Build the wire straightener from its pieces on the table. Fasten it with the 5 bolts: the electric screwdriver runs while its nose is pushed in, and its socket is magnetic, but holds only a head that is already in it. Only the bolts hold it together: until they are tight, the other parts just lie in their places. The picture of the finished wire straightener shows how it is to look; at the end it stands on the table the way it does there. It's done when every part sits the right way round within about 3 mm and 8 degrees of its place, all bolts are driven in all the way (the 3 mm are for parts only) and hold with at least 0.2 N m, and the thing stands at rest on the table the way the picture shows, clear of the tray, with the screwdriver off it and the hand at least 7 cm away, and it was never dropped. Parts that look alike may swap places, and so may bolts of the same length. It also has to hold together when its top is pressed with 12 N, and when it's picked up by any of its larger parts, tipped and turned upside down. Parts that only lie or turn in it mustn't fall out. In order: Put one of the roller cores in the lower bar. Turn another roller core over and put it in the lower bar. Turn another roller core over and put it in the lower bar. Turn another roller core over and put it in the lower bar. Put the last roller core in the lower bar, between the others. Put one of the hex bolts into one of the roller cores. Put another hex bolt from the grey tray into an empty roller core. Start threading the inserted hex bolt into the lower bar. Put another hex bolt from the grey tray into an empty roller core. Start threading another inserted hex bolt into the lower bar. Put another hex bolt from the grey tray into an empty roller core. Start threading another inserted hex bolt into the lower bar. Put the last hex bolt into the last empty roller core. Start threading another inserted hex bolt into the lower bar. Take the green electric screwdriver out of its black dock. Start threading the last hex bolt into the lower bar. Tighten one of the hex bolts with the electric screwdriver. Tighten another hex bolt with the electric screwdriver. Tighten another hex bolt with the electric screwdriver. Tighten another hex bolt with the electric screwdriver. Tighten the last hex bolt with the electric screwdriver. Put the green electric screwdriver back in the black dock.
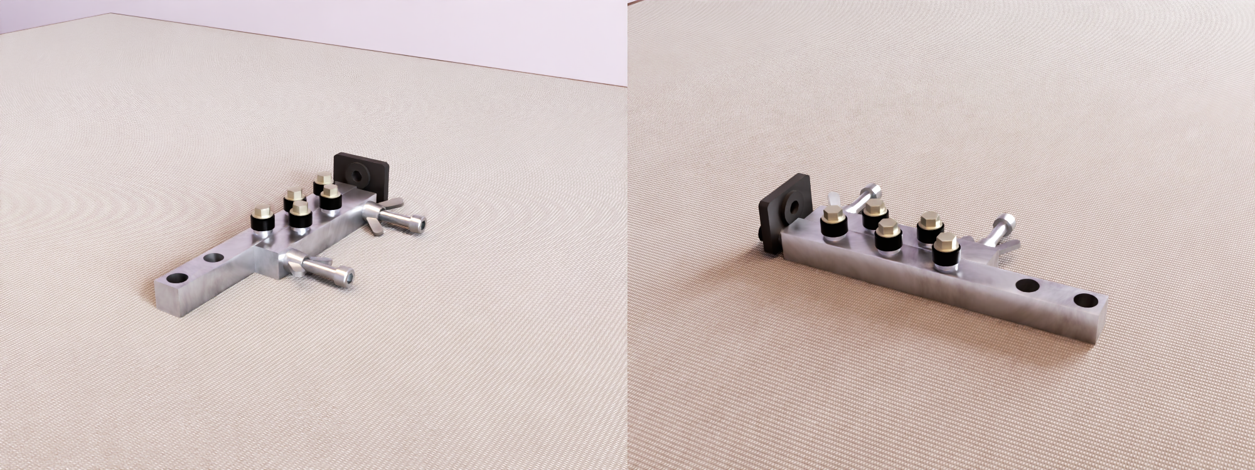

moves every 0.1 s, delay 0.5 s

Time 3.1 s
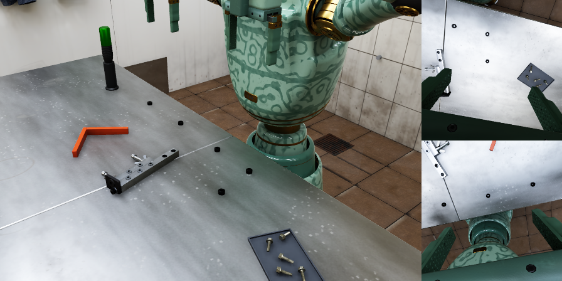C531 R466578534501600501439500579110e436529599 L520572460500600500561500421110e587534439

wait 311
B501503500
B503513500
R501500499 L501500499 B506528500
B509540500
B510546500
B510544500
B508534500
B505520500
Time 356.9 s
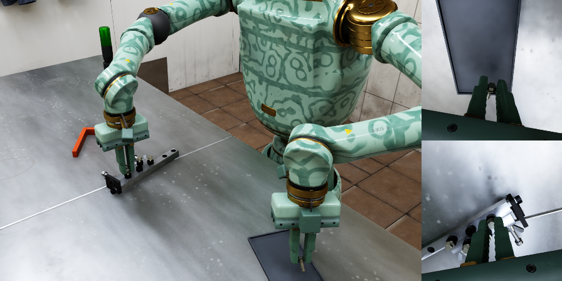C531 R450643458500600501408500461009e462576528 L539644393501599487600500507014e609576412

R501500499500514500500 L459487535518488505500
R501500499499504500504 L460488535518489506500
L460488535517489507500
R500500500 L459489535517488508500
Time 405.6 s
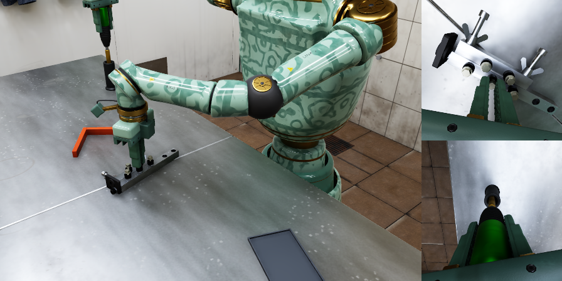C531 R409597604500600500439500421036e465563643 L455643466501600500550500587009e526591451

R514501448
R515501447e482490478 L501498500
R516501446 L501495500
R517501446 L502492502501497501500
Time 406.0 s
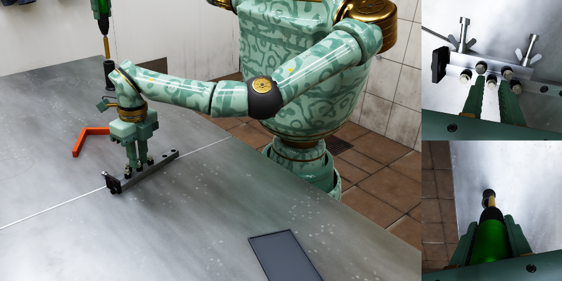C531 R412588594500600500439500421036e460560638 L455643466501600499562500578013e526591451

R517503446 L503490503501494502500
R516502446 L504488505502488503500
R516500446e482495460 L505487507503482504500
R515500447 L508489509503476506500e511502481
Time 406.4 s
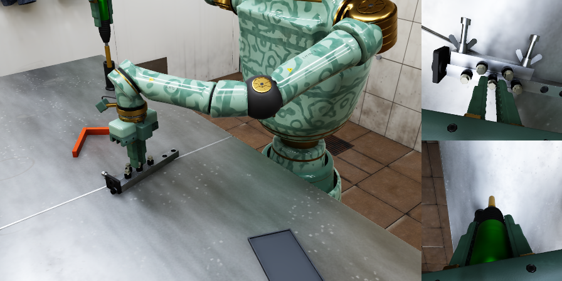C531 R418588572500600501439501421036e452557628 L455643466501600499562500578013e526590452

R514502447e486498456 L510492512503471508500
R515504447 L510495512503470509500
R516502447 L509494512502472511500
R517502447 L510498511501476514500
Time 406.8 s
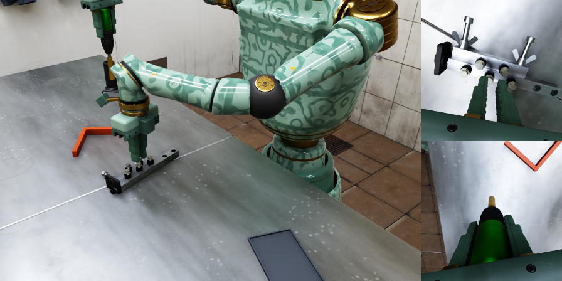C531 R425590549500600501439501421036e444555612 L456638467497600501551500586013e528590448

R516502446 L509500510500481517500
R516502446 L508501509499485520500
R516502447 L507502509498489522494
R516502447 L507504509496491523500
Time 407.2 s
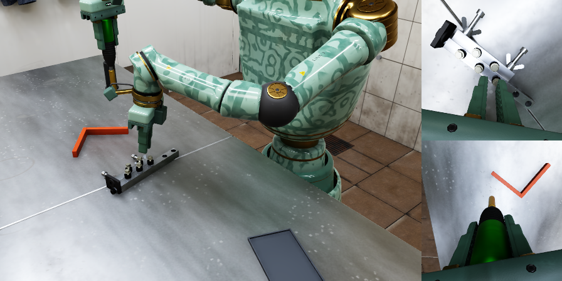C531 R431591526500600501439501421036e439555593 L459635472483599501512501599013e535592440

R515503446 L507504509495491524495
R515503446 L507503508494491523500
R516502447 L506503508493492523500
R515501449 L505506507493493520500
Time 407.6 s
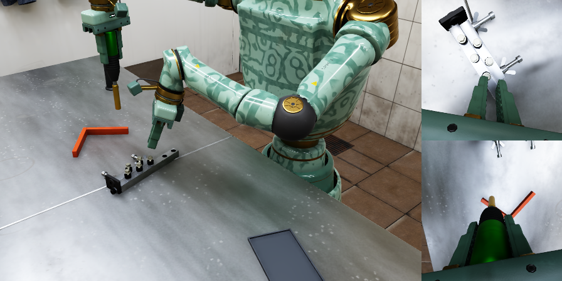C531 R438593504500600501439501421036e440555570 L463635476458590492484501599013e544599436

R515501452 L505510507494493517500
R512505459 L504513505496495512500
R508509468 L503514503497498507500
R505511480 L502511501498499503500
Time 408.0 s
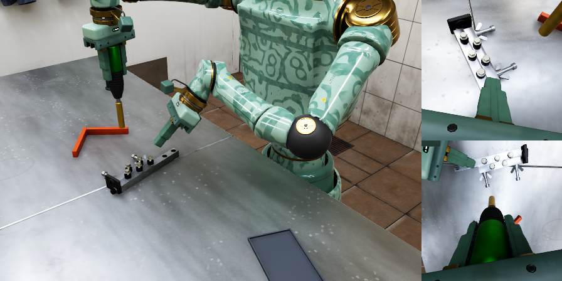C531 R444595481501600502439502421036e447554548 L465637479432570479471501596000e551610438

R502510490 L502508502
R500505497 L501505501
hold
hold
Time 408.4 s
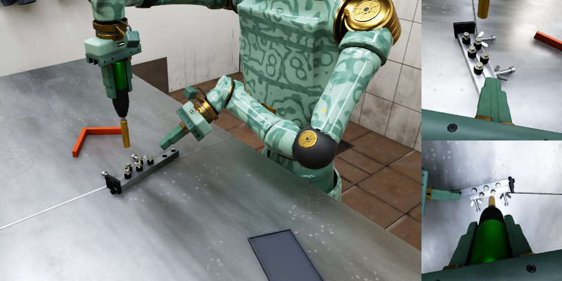C531 R450597461501600501439501421036e460554530 L467642482421552468463500593000e555617442

hold
hold
hold
hold
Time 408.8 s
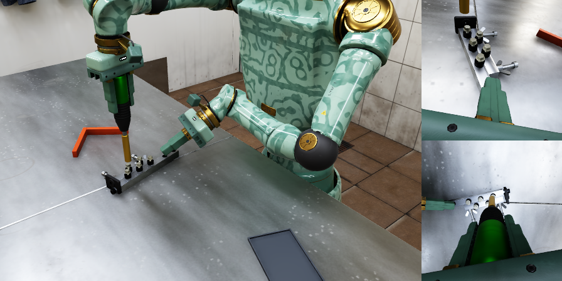C531 R451601457500600501439501421036e462556528 L468645482420551467462501592000e556618443

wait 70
L500500501
L500502501
L501505501
L501506501
L501505500
L501507500
R500499500
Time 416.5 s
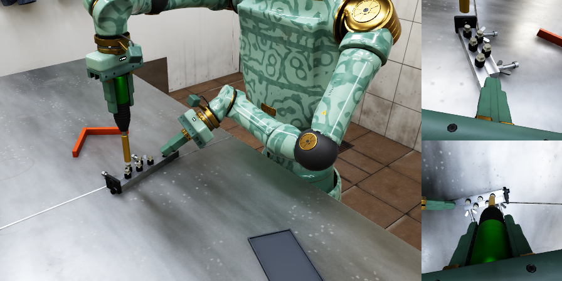C531 R451601457500600501439501421036e462556528 L467645482420551467462501592000e556618443

hold
hold
hold
hold
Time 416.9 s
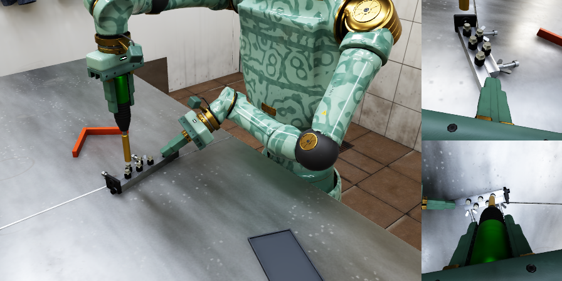C531 R451601457500600501439500421036e462556528 L468646482420549467462500592000e556618443

R500499500 Le506512505
R500501500500501500500
R499503500
R498505501 L501506500
R498507502
R497508502
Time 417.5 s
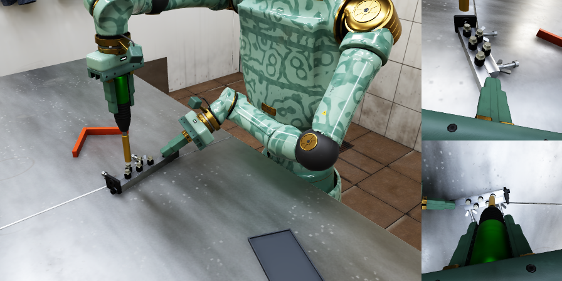C531 R451601457500600501439500421036e462556528 L468646482419549467462500592000e557620444

R497507502
R498504501
R500501500
hold
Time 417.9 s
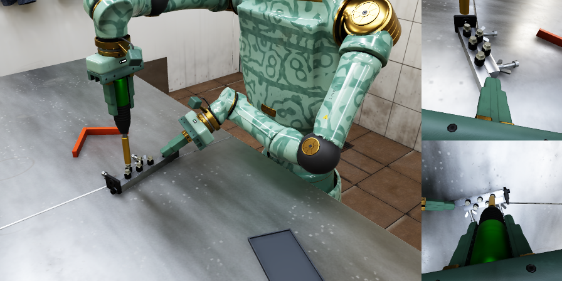C531 R451603458500600501439501421036e461558528 L468646482419549467462500592000e558621444

hold
hold
hold
hold
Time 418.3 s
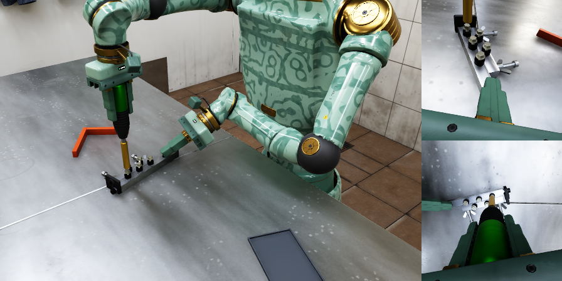C531 R450606458500600501439501421036e460560529 L468646482419549467462500592000e558621444

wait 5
R500501500
R499504500
R499506501500500499500
R500506501
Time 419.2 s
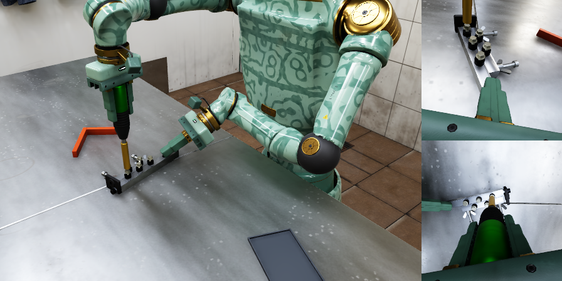C531 R450606458500600501439501421036e460560529 L468646482419549467462500592000e558621444

R500506500
R500505500
R501506500
hold
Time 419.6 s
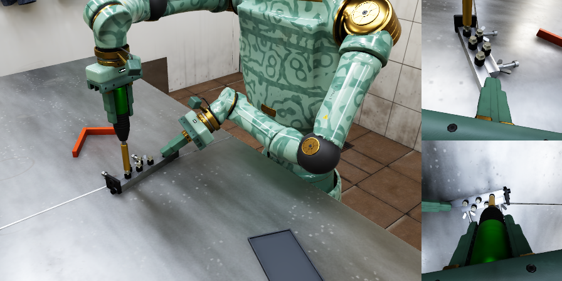C531 R450608458500600501438501421036e460561529 L468646482419549467462500592000e558621444

R500504500
R500504500
R500505500
hold
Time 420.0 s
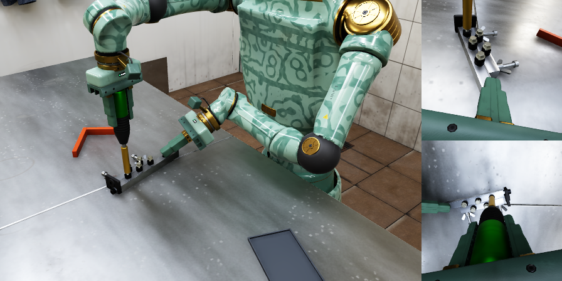C531 R450610458500600500439500421036e460562529 L468646482419549467462500592000e558621444

R500505500
hold
R501505500
hold
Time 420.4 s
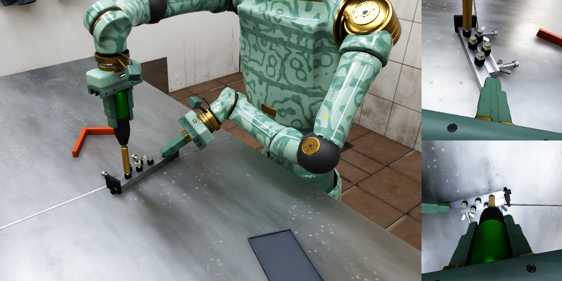C531 R450610458500600501439501421036e460562529 L468646482419549467462500592000e558621444

R501505501
R500505501
R499505501500500499500
hold
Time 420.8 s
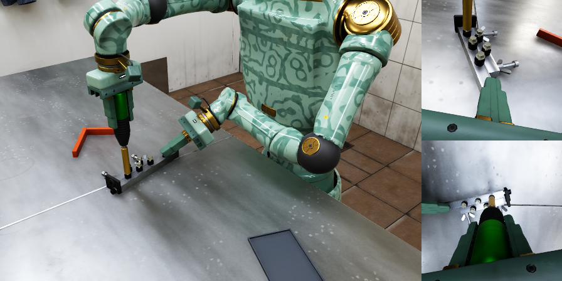C531 R450611458500600501439500421036e460562529 L468646482419549467462500592000e558621444

R500505500
R500506499 L501507500
hold
hold
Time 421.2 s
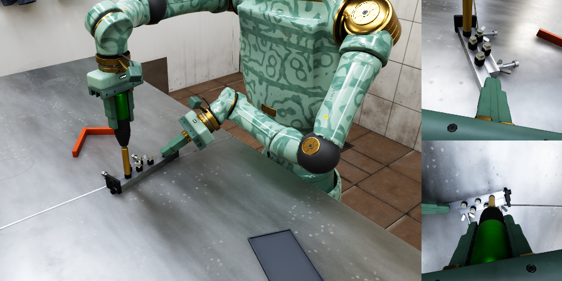C531 R450611458500600500439500421036e459563529 L468646482419549467462500592000e558621444

R501505500
R501505500
R500506500
hold
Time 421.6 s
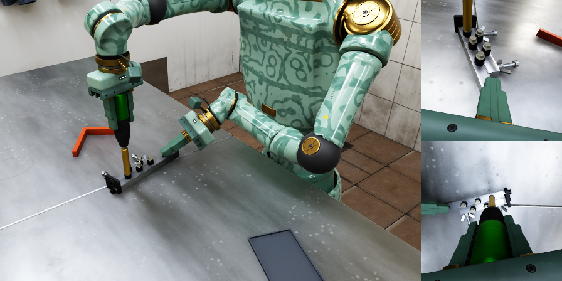C531 R450611458500600500439500421036e460563529 L468646482419549467462500592000e558621444

hold
R499506500
hold
R500506500
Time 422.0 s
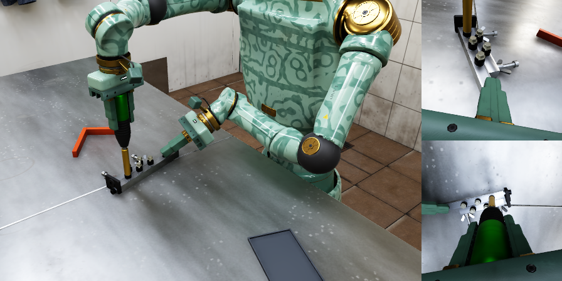C531 R450612458500600500439500420036e459563529 L468646482419549467462500592000e558621444

hold
hold
hold
hold
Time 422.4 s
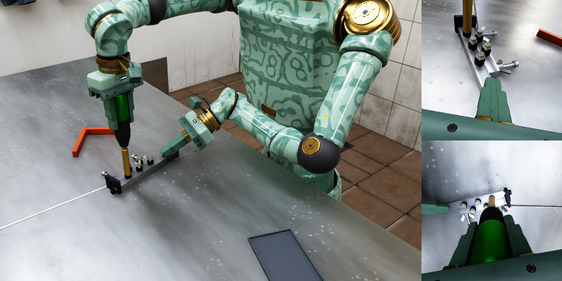C531 R450612458500600500439500421036e459563529 L468646482419549467462500592000e558621444

hold
hold
hold
hold
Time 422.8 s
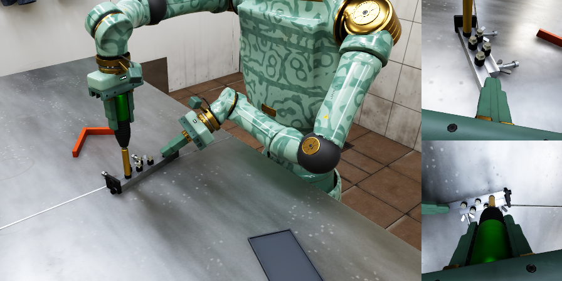C531 R450612458500600500439500421036e459563529 L468646482419549467462500592000e558621444

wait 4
Re500481501
R500504500
R500501500 L501507500501500498500
R500497499
R500494500
R500491501
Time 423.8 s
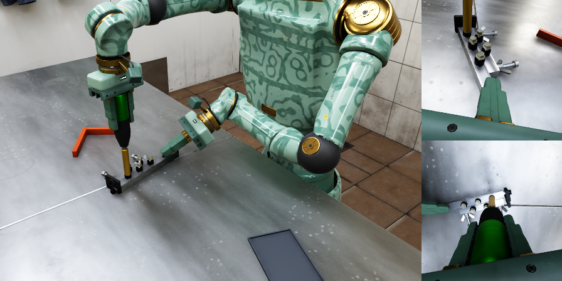C531 R450611458500600500439500421036e459560530 L468646482419549467462500592000e558621444

R500485504
R500485508 L501506500
R499490511
R498496512
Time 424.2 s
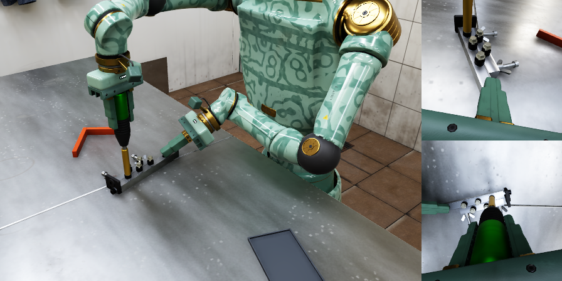C531 R450611458500600500439501421036e460557529 L468646482419548467462500592000e558621444

R498500512 L501507500
R499502509
R500503504
R500502500
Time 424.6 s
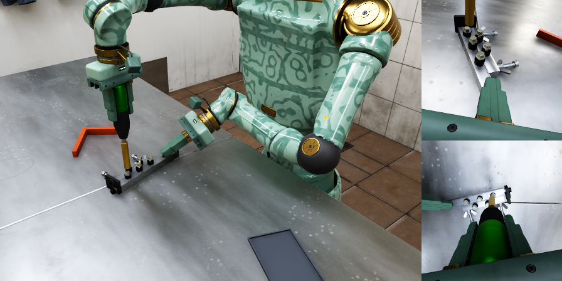C531 R450606460500600500439501421036e457554533 L468646482419549467462500592000e558621444

hold
hold
hold
hold
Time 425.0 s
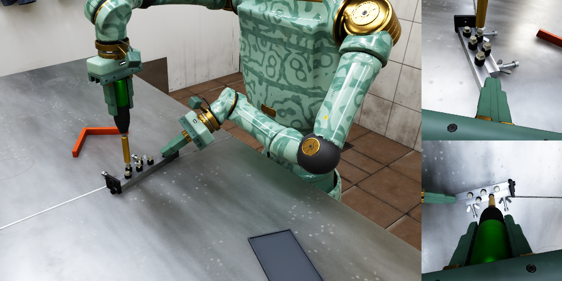C531 R449606465501600500439501421036e454554537 L468646482419549467462500592000e558621444

hold
hold
hold
hold
hold
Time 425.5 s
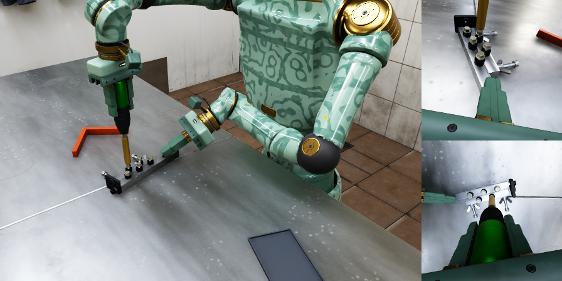C531 R449607464501600501439501421036e454554536 L468646482419549467462500592000e558621444

hold
hold
hold
hold
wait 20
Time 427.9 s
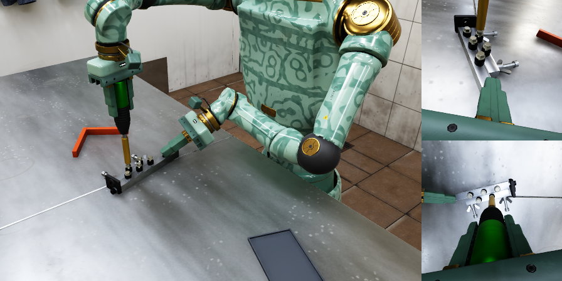C531 R449607464501600501439501421036e454554536 L468646482419549467462500592000e558621444

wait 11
R500500500
R500502500
R500505500
R500506500
R500506500
R500505500
R500504500
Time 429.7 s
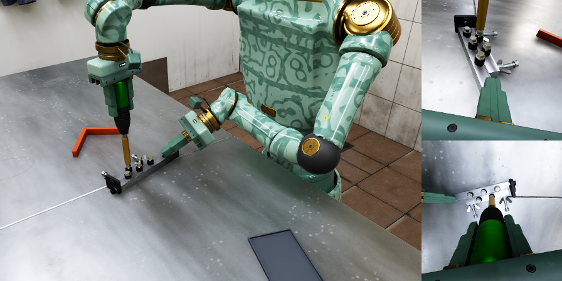C531 R449607464501600501439501421036e454555536 L468646482419549467462500592000e558621444

R500504500
R500504500
R500505500
hold
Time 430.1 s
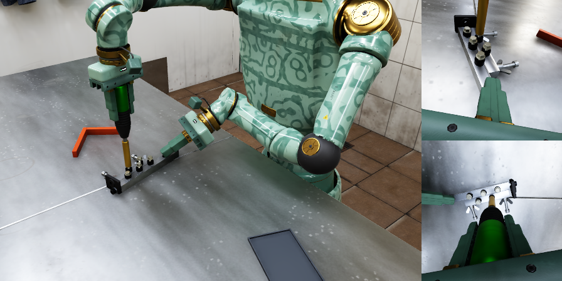C531 R449609464500600500439501421036e454556536 L468646482419549467462500592000e558621444

hold
R500505500
hold
hold
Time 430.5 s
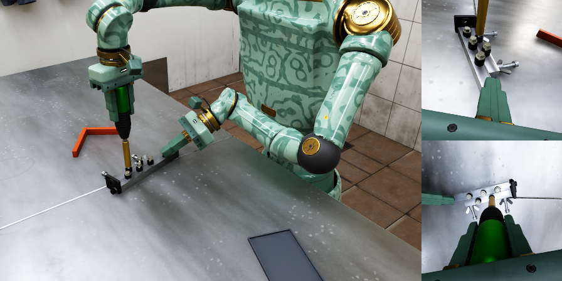C531 R449610464500600500439500421036e454556536 L468646482419548467462500592000e558621444

R500505500
hold
R500505500
hold
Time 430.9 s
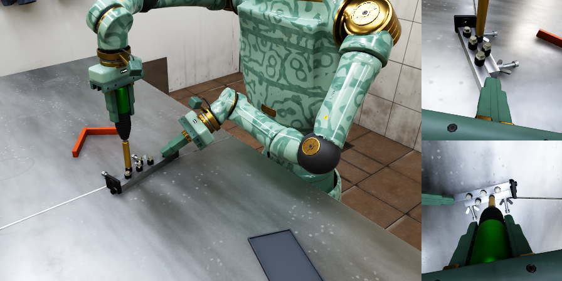C531 R449610464500600500439500421036e454557536 L468646482419548467462500592000e558621444

R499505500
R499505500
R499506500500500500500
R500505499
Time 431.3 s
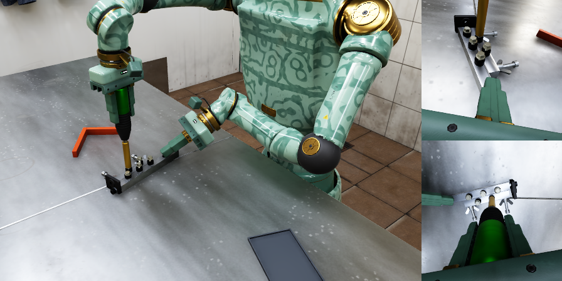C531 R449611464500600500439500421036e454557536 L468646482419548467462500592000e558621444

R500505499
R500505500
R500505500
R500506500
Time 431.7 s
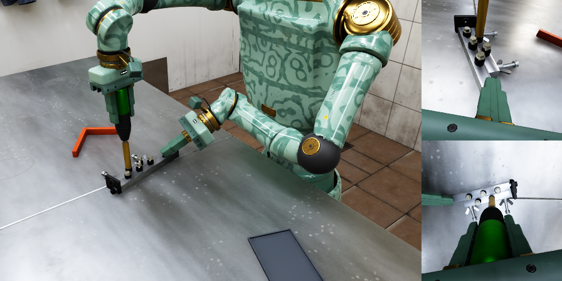C531 R449611464500600500439501421036e454557536 L468646482419548467462500592000e558621444

hold
hold
R499506500
hold
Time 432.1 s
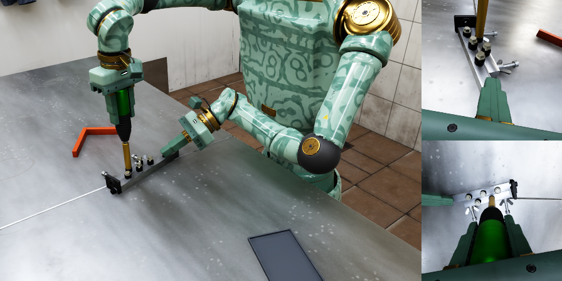C531 R449611464500600500439500421036e454557536 L468646482419548467462500592000e558621444

hold
hold
hold
hold
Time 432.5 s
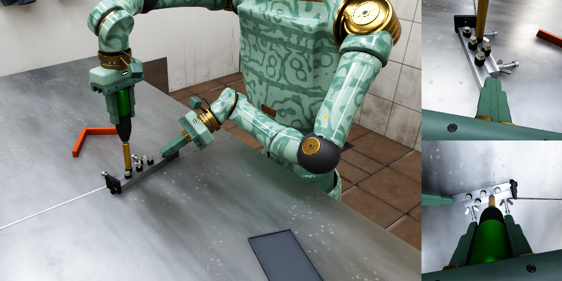C531 R449612464500600500439500421036e454557536 L468646482419548467462500592000e558621444

hold
hold
hold
hold
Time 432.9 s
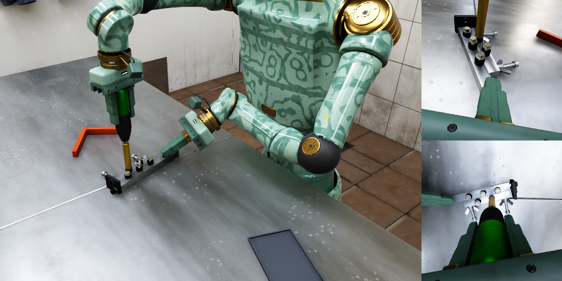C531 R449612465500600500439500421036e454557536 L468646482419548467462500592000e558621444

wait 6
R500505499
R500502499
R500498499
R500495500
R501492500
R503487501
R506485501
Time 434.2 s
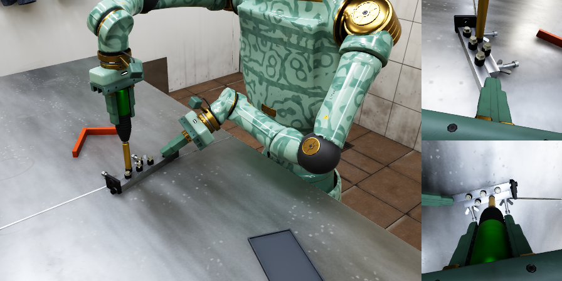C531 R449611464500600501439500421036e454557536 L468646482419548467462500592000e558621444

R509489502
R511494502 L501506500
R511499502
R509502501 L501507500
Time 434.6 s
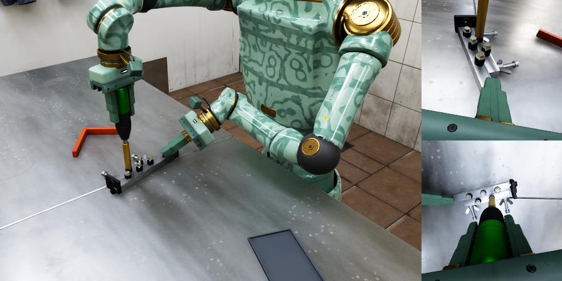C531 R449609464500600501439500421036e454555537 L468646482419549467462500592000e558621444

R506503500
R502502500
hold
hold
